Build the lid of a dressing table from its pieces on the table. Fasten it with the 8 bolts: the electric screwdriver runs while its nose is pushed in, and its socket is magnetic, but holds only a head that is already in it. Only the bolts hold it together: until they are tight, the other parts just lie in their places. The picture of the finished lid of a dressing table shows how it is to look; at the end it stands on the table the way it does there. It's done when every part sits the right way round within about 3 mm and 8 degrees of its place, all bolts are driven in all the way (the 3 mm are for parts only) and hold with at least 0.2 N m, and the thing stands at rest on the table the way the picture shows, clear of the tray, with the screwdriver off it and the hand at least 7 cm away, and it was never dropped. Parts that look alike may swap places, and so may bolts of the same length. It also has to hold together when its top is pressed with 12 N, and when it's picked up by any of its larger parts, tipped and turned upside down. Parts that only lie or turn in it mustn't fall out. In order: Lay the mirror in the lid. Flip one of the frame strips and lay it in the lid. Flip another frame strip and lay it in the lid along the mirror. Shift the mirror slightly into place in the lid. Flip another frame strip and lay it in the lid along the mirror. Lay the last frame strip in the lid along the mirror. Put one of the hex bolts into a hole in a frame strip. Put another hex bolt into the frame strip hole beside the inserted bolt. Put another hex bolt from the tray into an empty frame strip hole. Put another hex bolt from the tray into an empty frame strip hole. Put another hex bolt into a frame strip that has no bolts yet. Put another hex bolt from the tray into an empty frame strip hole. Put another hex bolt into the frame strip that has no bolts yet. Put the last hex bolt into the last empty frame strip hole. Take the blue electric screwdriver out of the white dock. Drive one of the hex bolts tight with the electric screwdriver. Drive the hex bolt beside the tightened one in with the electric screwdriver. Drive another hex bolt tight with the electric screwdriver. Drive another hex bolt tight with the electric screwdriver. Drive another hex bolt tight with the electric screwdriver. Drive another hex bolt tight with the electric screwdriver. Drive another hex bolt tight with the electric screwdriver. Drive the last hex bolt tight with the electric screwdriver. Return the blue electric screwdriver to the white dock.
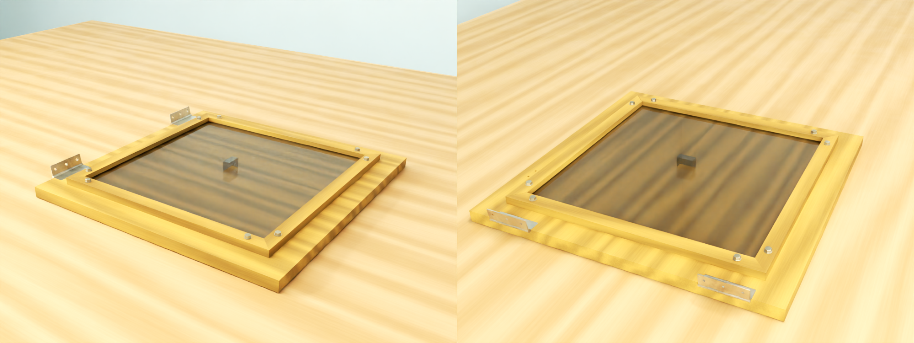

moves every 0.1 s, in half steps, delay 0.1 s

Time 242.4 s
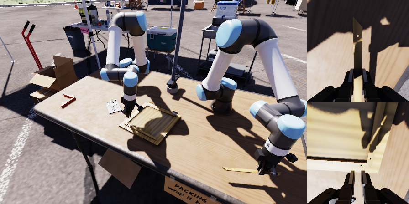C538 R456676447481598510453500412012 L618677349501600500484500401013

R443498586517486533500 L413498562501546501500
R446498583515486532500 L416498562501546501500
R446498581514486533500 L417498561501548501500
R446498581512486535500 L416498562501550501500
R447500585512486535500 L413496562501552501500
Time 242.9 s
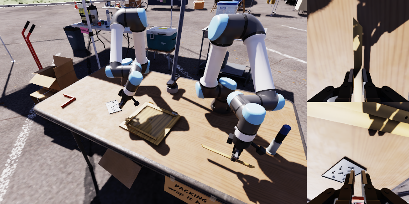C538 R440676470451586518465499406012 L594677366500600500442500418013

R444502588512486535500 L413496562500552500500
R443502589512488535500 L416498562500552500500
R441504590510488532500 L416498562501554501500
R443508583507488529500 L416498562501552501500
R455520567506492524500 L413498562501552501500
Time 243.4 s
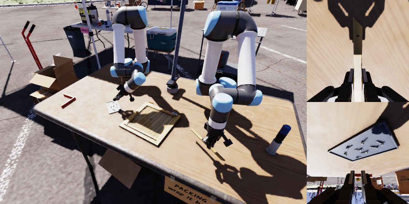C538 R425676494427566517477500403012 L570676384501600500410500457013

R471530545503494516500 L415498560501552501500
R484534525501496510500 L416498562501550501500
R494532511 L414498563501550501500
R497524503 L416498559501548501500
R499518501501500501500 L415498560501546501500
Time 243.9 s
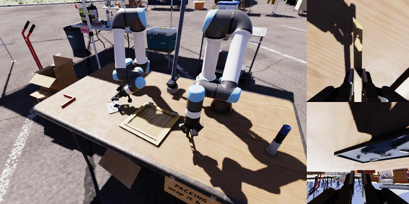C538 R419684503420558516481499402012 L547676401501600499400501505013

R500512500 L413498562501544501500
R500508497 L415498560501542501500
L415500560503538503500
L418504558503534503500
L434516546500526503500
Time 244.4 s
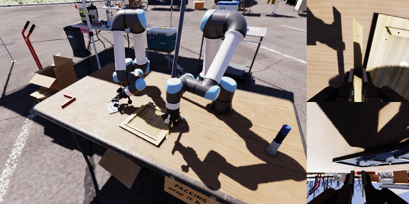C538 R419687503419557516480500402012 L523675418501600500410500544013

L456526532500518503500
L475532517501510501500
L490530507501506501500
L499526501
L499518499
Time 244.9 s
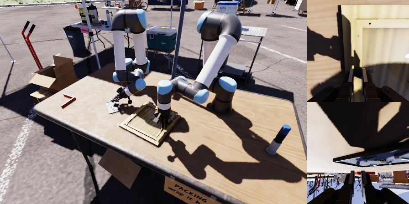C538 R419687503419557516481500402012 L514682425500600501417500556013

L499512499
L500506500
hold
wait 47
L500502500
L500504500499500499500
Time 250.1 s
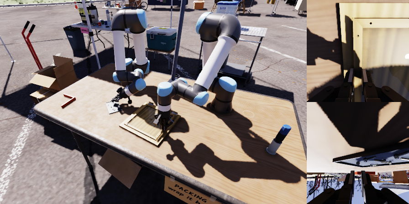C538 R419687503419557516481500402012 L514685425500600500417499555013

L500506500
L500506500
L501506501
L500506503
L499506501
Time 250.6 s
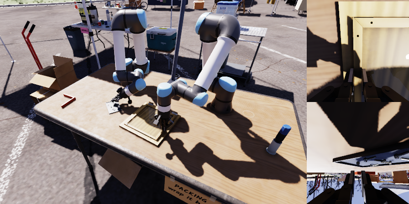C538 R419687503419557516481500402012 L514686425500600500417500555013

hold
L500502500
L500504500
hold
L500502500
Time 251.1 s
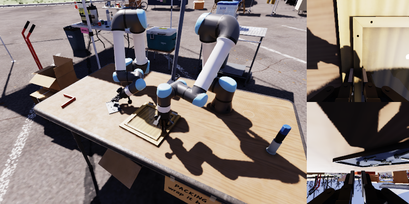C538 R419687503419557516481500402012 L514688425500600500417500555013

L500504500
hold
hold
L500500500
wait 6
L500500500500500500514
L500500500500500500511
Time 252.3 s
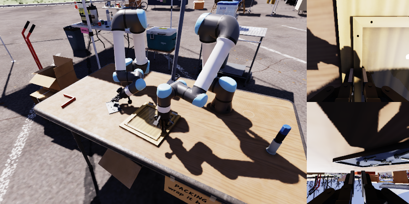C538 R419687503419557516481500402012 L514688425500600500417500555013

hold
hold
hold
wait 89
R500504500
R500508500
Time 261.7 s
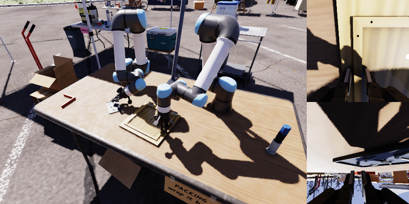C538 R419687503419557516481500402012 L514688425500600500417500555024

R500510500500498500500
R500510500
R500510500
R500508500
R500506500
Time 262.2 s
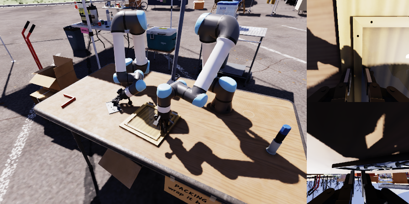C538 R419689503419557515481500402012 L514688425500600500417500555024

R500504500
R500504500
R500504500
hold
R500502500
R500502500500500500494
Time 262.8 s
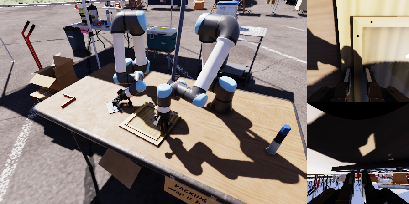C538 R419690503419557515481500402012 L514688425500600500417500555024

hold
hold
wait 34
R500500500 L500498500
R500488500 L500488500
R501470499 L501474499500500500516
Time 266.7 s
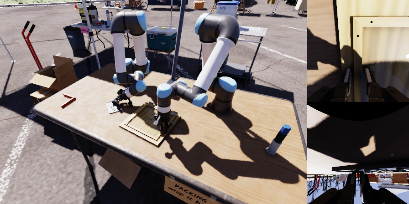C538 R419690503419557515481500402006 L514687425500600500417500555024

R513454494497502494500 L507458493500494500500
R529444487498502489500 L518448484500488500500
R554454476497502481500 L534448466500480500500
R580474466496502477500 L549456453500474500500
R594486458496504471500 L558468448500470500500
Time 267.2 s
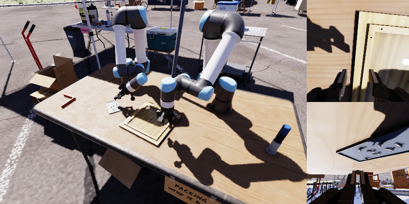C538 R428679499426565514481499402006 L520675419500600499411500545040

R597490456495504467500 L558476448501468499500
R596492457492504464500 L557480449501468499500
R596492457492504461500 L555480451499468499500
R592492458492504461500 L555480451499468499500
R590494460492504461500 L557478449499466499500
